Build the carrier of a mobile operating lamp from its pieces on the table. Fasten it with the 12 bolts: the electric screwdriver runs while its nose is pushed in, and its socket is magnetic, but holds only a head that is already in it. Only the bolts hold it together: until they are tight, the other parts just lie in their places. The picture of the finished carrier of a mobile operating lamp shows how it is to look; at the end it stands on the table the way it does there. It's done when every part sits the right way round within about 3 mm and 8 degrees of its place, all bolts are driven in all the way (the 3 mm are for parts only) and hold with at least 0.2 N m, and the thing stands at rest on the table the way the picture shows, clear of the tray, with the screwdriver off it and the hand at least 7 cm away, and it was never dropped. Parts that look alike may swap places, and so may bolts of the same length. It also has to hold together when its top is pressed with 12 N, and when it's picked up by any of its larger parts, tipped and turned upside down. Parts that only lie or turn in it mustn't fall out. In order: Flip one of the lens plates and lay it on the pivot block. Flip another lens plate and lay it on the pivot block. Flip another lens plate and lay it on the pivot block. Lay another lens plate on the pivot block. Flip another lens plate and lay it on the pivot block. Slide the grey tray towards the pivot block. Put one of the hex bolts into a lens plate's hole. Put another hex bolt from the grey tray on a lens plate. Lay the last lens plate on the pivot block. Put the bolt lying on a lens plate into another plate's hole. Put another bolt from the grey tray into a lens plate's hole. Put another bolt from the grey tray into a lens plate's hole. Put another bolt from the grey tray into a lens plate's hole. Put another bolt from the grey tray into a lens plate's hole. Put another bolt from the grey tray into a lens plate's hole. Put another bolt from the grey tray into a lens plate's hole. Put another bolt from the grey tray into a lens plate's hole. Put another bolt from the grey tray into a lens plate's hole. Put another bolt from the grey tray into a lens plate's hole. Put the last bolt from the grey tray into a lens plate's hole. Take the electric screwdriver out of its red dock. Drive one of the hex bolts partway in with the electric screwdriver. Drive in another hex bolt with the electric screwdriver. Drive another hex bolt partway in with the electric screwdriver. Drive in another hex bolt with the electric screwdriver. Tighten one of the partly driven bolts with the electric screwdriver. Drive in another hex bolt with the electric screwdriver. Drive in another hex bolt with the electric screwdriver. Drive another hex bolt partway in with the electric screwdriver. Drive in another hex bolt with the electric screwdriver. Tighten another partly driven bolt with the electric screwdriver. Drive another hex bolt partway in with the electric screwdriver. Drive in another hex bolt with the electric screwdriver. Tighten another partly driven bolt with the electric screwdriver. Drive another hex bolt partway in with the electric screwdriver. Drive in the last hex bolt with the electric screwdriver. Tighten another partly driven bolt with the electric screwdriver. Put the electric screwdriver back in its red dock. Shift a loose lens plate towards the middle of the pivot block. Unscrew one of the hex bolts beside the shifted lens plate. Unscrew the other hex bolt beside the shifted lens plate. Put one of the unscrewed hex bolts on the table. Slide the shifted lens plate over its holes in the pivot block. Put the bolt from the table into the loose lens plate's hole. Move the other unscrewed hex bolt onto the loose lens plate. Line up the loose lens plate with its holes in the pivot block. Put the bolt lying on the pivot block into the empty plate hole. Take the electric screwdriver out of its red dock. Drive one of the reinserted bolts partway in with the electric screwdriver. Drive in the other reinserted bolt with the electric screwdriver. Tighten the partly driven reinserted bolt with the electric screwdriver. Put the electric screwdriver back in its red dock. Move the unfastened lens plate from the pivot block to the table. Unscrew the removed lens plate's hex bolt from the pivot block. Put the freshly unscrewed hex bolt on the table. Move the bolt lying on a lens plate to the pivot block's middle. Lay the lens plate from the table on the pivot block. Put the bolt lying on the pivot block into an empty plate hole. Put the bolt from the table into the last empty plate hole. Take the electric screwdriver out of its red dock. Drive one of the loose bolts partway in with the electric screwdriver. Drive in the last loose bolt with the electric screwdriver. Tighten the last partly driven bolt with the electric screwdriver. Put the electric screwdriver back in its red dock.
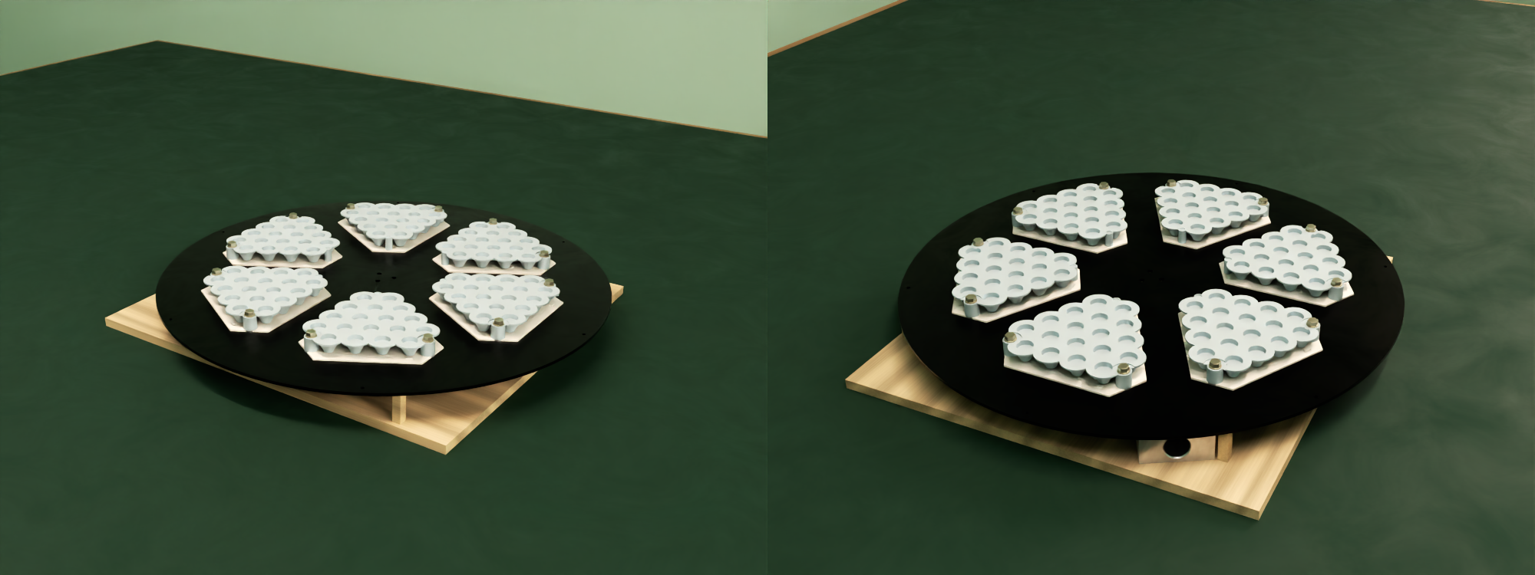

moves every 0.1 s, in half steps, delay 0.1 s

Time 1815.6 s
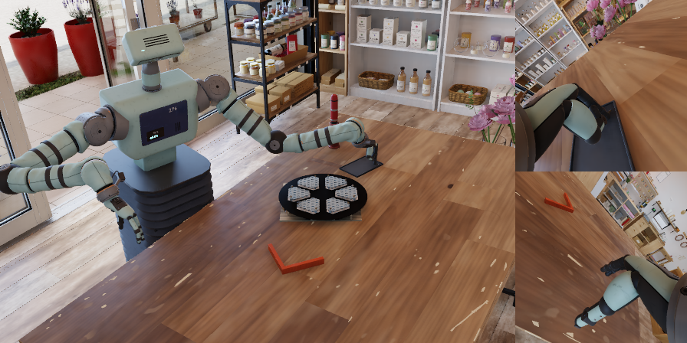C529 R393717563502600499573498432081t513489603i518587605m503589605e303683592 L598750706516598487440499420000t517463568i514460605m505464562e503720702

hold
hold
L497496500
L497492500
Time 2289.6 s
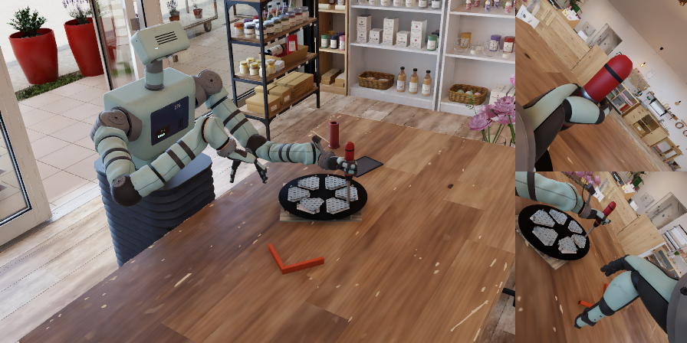C529 R478700599502600500600498495081t513489603i518587605m503589605e394687569 L561710612504497400401490496000t530447586i517469558m505469556e484725705

hold
hold
L499506501
hold
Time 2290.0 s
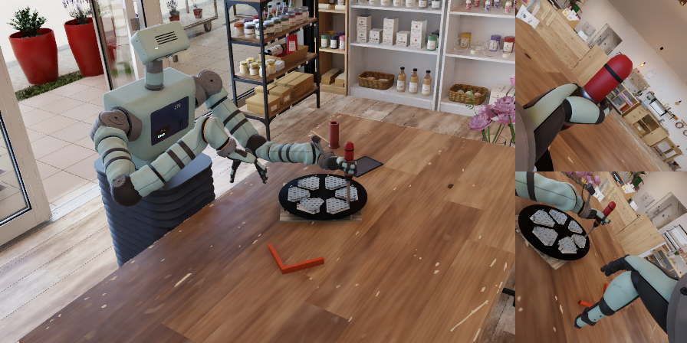C529 R478700599502600500600498495081t513489603i518587605m503589605e394687569 L561710613504497400401490496000t530447586i517469558m505469557e484725705

hold
hold
hold
hold
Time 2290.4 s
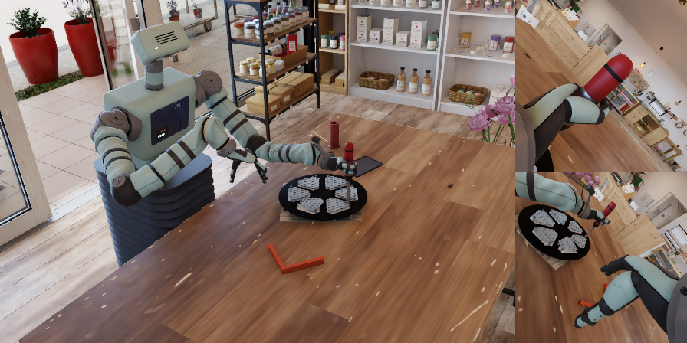C529 R478700599502600500600498495081t513489603i518587605m503589605e394687569 L561711613504498400401490496000t530447586i517469558m505469557e484725705

L499506501
hold
L500504500
L500504500
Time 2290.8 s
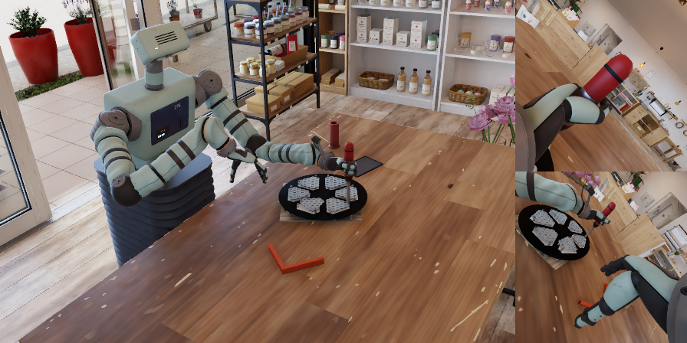C529 R478700599502600500600498496081t513489603i518587605m503589605e394687569 L561711612504498400401490496000t530447586i517469558m505469557e484725705

Lm500492492
L499506501
hold
L497506503
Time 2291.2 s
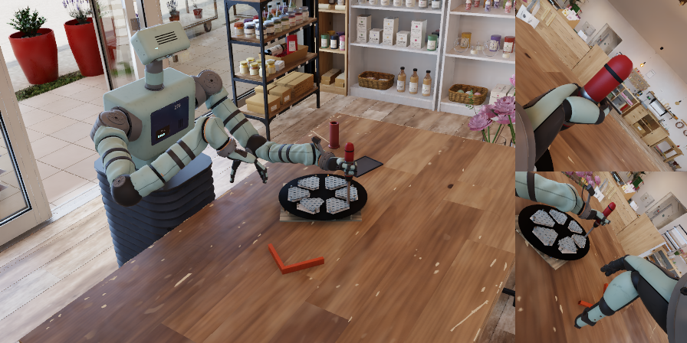C529 R478700599502600500600498496081t513489603i518587605m503589605e394687569 L561711612504498400401490496000t530447586i517469558m505469557e484725705

hold
Li500492490
hold
hold
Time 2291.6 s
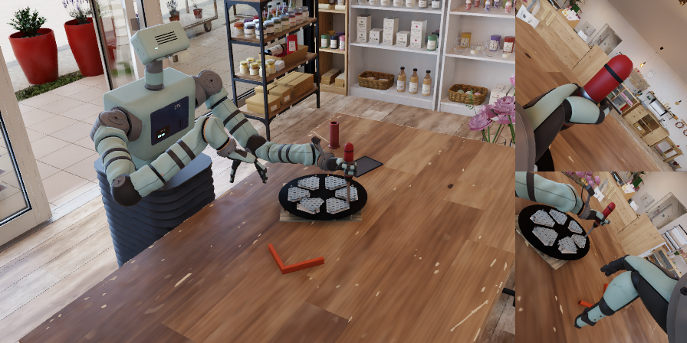C529 R478700599502600500600498495081t513489603i518587605m503589605e394687569 L561711612504498400401490496000t530447586i516469558m504469557e484726705

hold
Lt499498499
Li501492491
hold
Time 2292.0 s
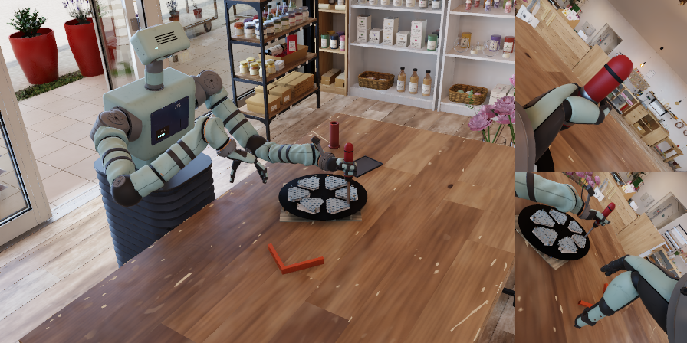C529 R478700599502600500600498495081t513489603i518587605m503589605e394687569 L561711612504498400401490496000t529446586i516469558m504469557e484726705

L499500501t499497499i502492490
L500496500
L499494501t499498499
L500492503500500500500t500499499
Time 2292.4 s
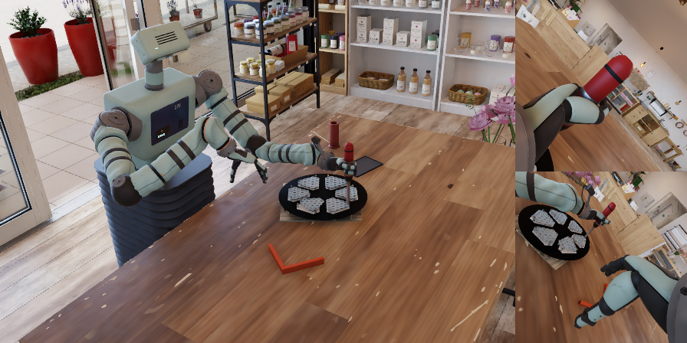C529 R478700598502600500600498496081t513489603i518587605m503589605e394687569 L561711612504498400401490496000t529446586i517469558m504469557e484725705

L500490503m500493492
L499488501
L496484501
L496482501
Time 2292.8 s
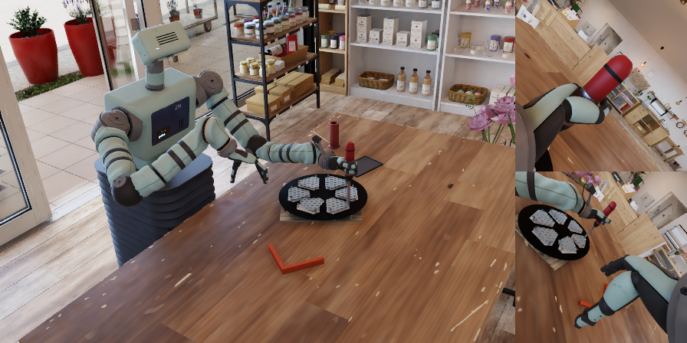C529 R479700598502600500600498496081t513489603i518587605m503589605e394686569 L561709612504497400401489496000t530446586i517469558m504469557e484725705

L497486503
L499486501
L499486501
L499488501
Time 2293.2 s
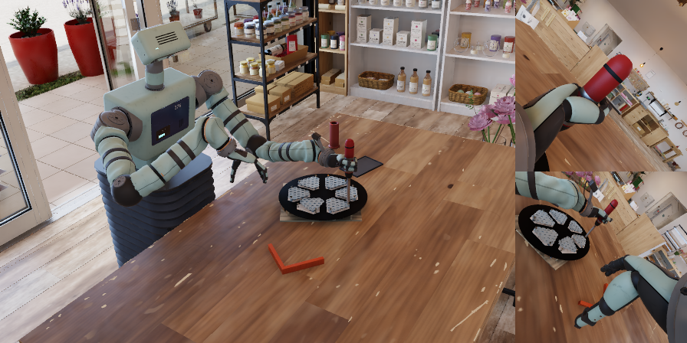C529 R478700598502600500600498495081t513489603i518587605m503589605e394686569 L561707612504497400401490496000t530446586i517469558m504469557e484725704

hold
L497494503
Lm501493491
hold
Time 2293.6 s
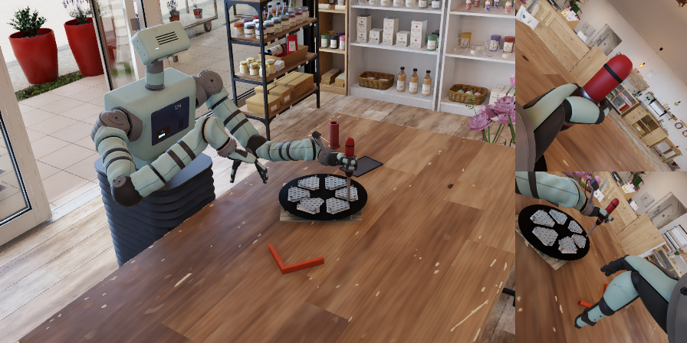C529 R478700598502600500600498496081t513489603i518587605m503589605e394686569 L561706612504497400401490496000t530446586i517469558m504469557e484725704

hold
hold
hold
hold
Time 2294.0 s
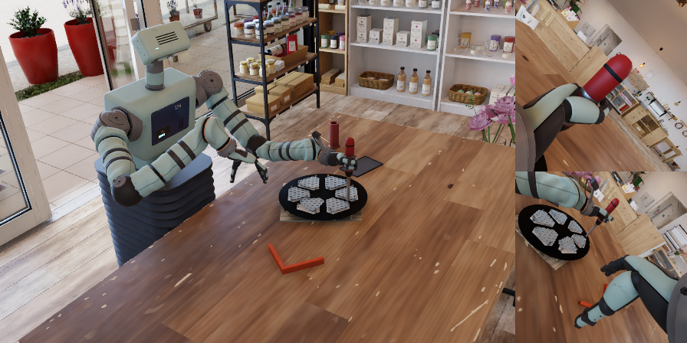C529 R478700598502600500600498495081t513489603i518587605m503589605e394686569 L561706612504497400401490496000t530446586i517469558m505470556e484725704

hold
hold
Lm500492492
hold
hold
hold
hold
hold
hold
hold
Li501492489
hold
hold
hold
hold
Lm500492492
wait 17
L496494501
L493492501500502500500
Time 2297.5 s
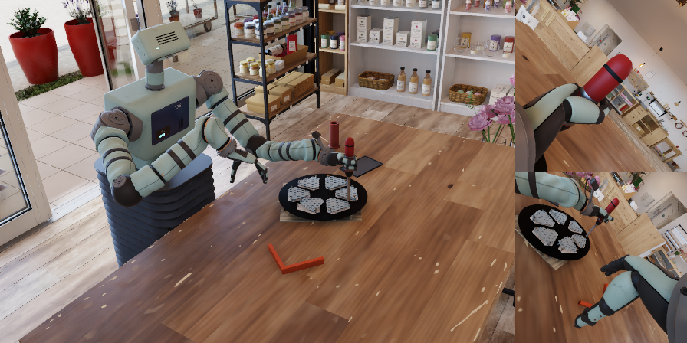C529 R478700598502600500600498496081t513489603i518587605m503589605e394686569 L561706612504497400401490496000t530446586i517469558m505469557e484725704

L482490498500506500500
L462488493500510500500
L446488485501516499500
L437488478503518500500
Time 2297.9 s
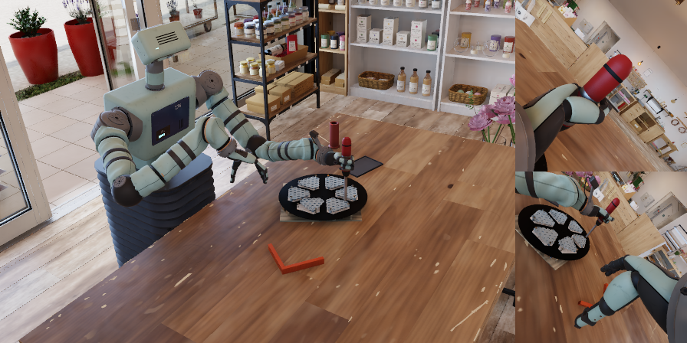C529 R478700598502600500600498496081t513489603i518587605m503589605e394686569 L555705610498497400401489502000t530446586i517469558m505469557e483726706

L441494480501518501500e508500514
L455504485500514500500
L473510493500510500500
L487508498
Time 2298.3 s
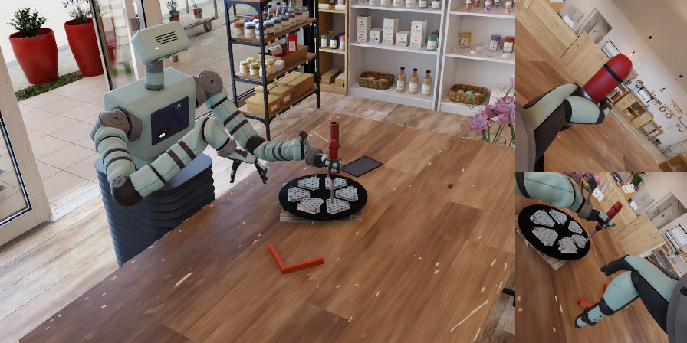C529 R478700598502600500600498495081t513489603i518587605m503589605e394686569 L544706606488497401401489513000t530446586i517469558m505469557e483728708

L496504501
L499500501501500499500
hold
hold
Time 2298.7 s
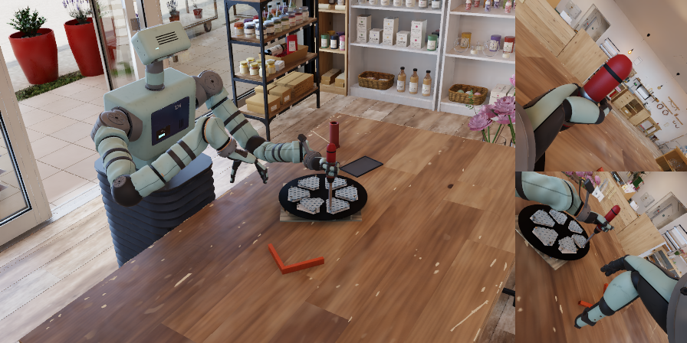C529 R478700598502600500600498496081t513489603i518587605m503589605e394686569 L543707606486498401402489514000t530446586i517469558m505469557e483728709

hold
hold
hold
hold
hold
hold
hold
hold
hold
hold
Li502492490
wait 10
Li501492489
hold
hold
hold
hold
hold
hold
L499496501
L499498501
L499500501
L499502501
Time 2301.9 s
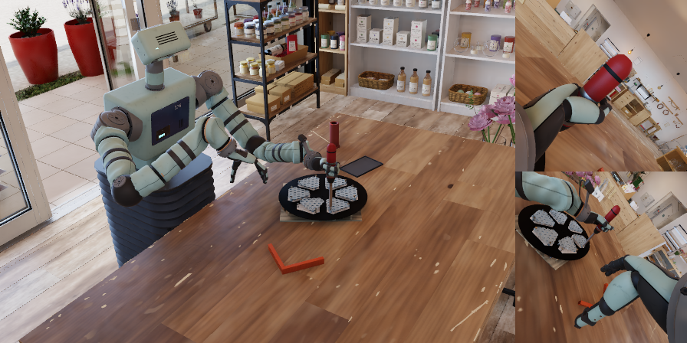C529 R478700598502600500600498496081t513489603i518587605m503589605e394686569 L543708606486498401402489514000t530446586i517469558m505469557e483728709

L497502500i501492490
L496502501
L497504503500500500500
L499506501
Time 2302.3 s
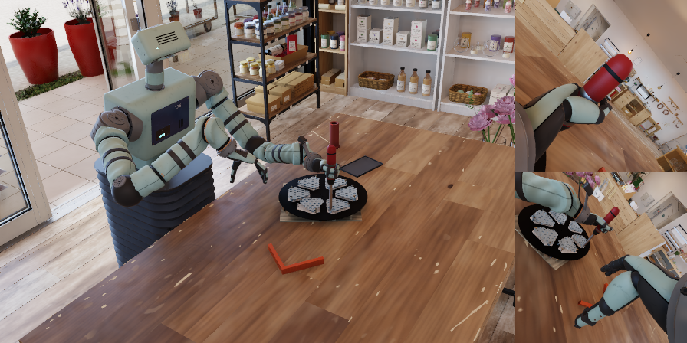C529 R478700598502600500600498496081t513489603i518587605m503589605e394686569 L543709606486498401402490514000t530446586i517469558m505469557e483728709

L500508500499500501500
L501508501
hold
L499504501
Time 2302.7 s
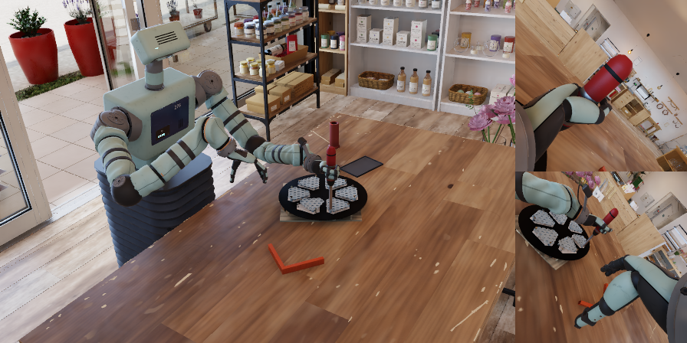C529 R478700599502600500600498495081t513489603i518587605m503589605e394687569 L543710606486497401402490514000t530446586i517469558m505469557e483728709

L499504501
hold
hold
L499504501
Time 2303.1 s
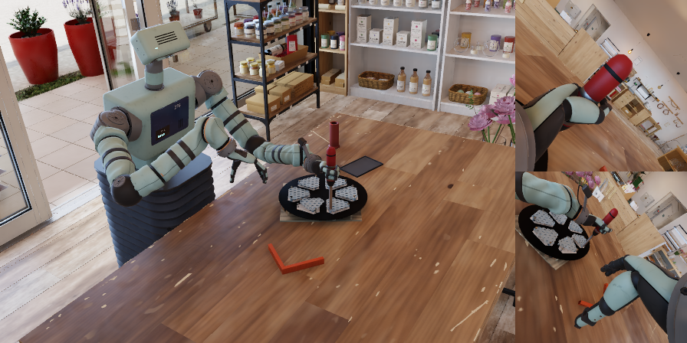C529 R478700599502600500600498495081t513489603i518587605m503589605e394687569 L543710605486498401402490514000t530446586i517469558m505469557e483728709

hold
L499504501
hold
L499504501
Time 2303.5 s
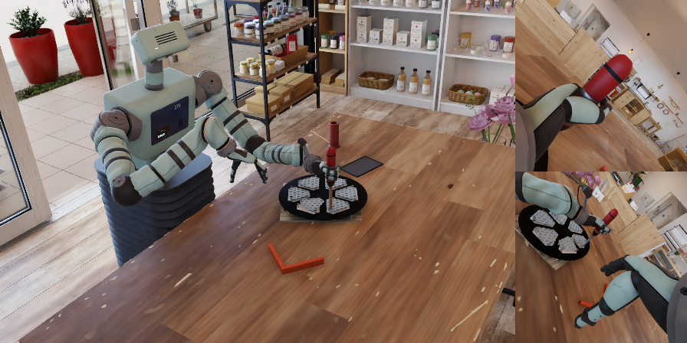C529 R478700599502600500600498496081t513489603i518587605m503589605e394687569 L543710605486498401402490514000t530446586i517469558m505469557e483728709

hold
L500504503
hold
L500504503
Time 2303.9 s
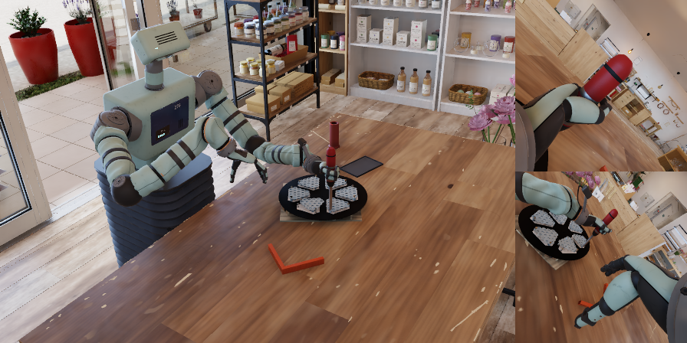C529 R478700599502600500600498496081t513489603i518587605m503589605e394687569 L543711605486498401402490514000t530446586i517469558m505469557e483728709

L500506503
hold
hold
L499504501
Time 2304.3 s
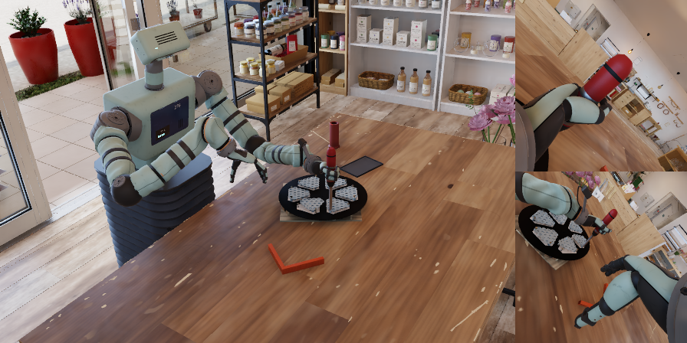C529 R478700599502600500600498495081t513489603i518587605m503589605e394687569 L543711605486498401402490514000t530446586i517469558m505469557e483728709

hold
hold
hold
hold
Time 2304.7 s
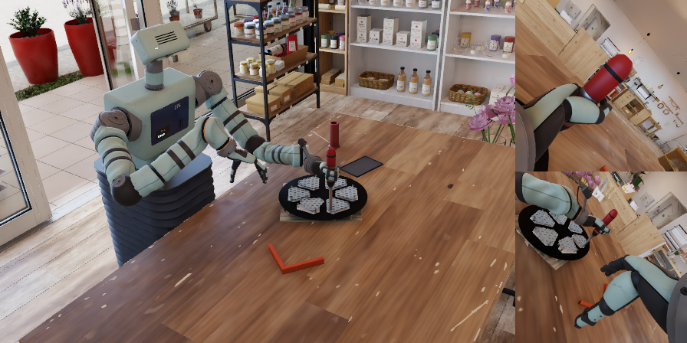C529 R478700599502600500600498495081t513489603i518587605m503589605e394687569 L543711605486498401402490514000t530446586i517469558m505469557e483728709

hold
hold
hold
Lm500493491
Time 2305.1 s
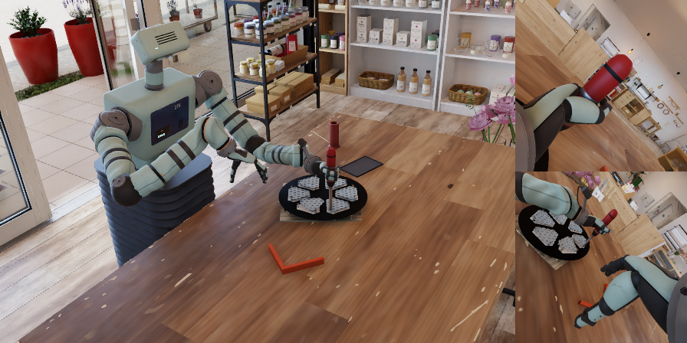C529 R478700599502600500600498496081t513489603i518587605m503589605e394687569 L543711605486498401402490514000t530446586i517469558m505469557e483728709

hold
hold
hold
hold
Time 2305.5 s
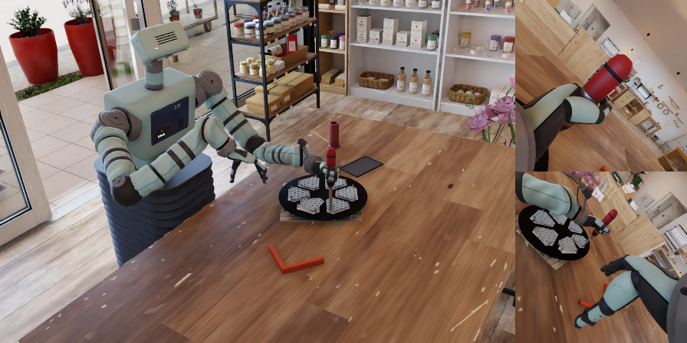C529 R478700599502600500600498496081t513489603i518587605m503589605e394687569 L543711605486498401402490514000t530446586i517469558m505470556e483728709

hold
hold
L499498501
L499494501
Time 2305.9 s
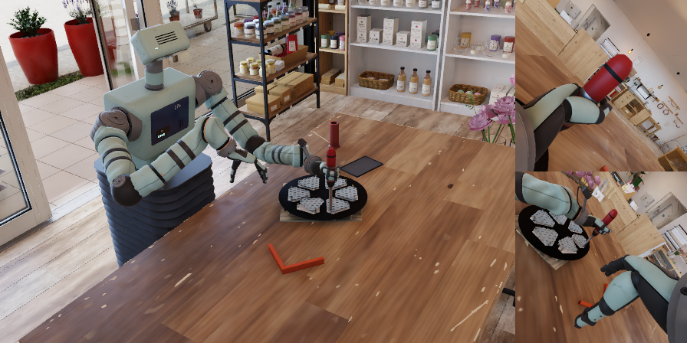C529 R478700598502600500600498495081t513489603i518587605m503589605e394687569 L543711605487498401401490514000t530446586i517469558m505469557e483728709

L497492503m500493491
L497490503500500500500
L497488503
L497484503
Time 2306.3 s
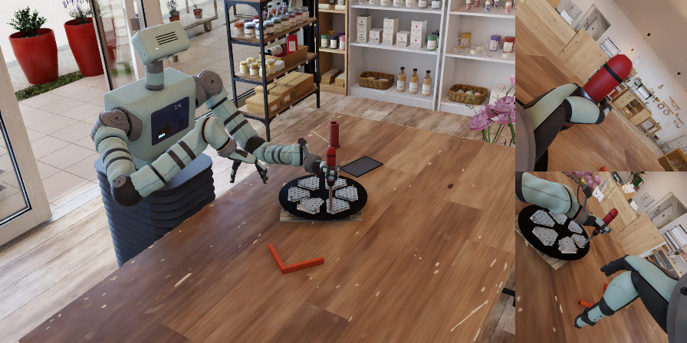C529 R479700598502600500600498496081t513489603i518587605m503589605e394686569 L543710605487498401401489513000t530446586i517469558m504470557e483728708

L497486503
L497486503
L497486503
L499486501i501492489
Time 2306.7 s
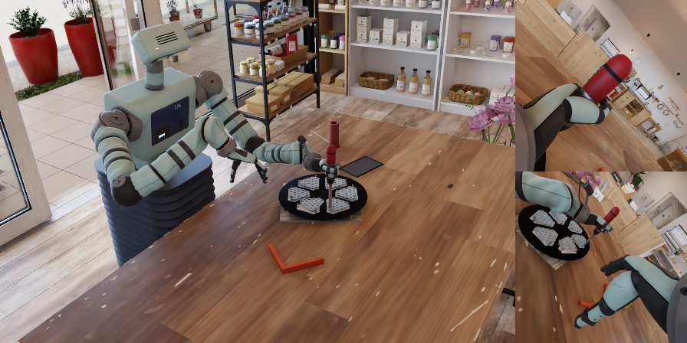C529 R478700598502600500600498496081t513489603i518587605m503589605e394686569 L543708606487497401401489513000t530446586i517469558m504470557e483728708

L499486501
L497488500m501492492
L497490500
L499494501
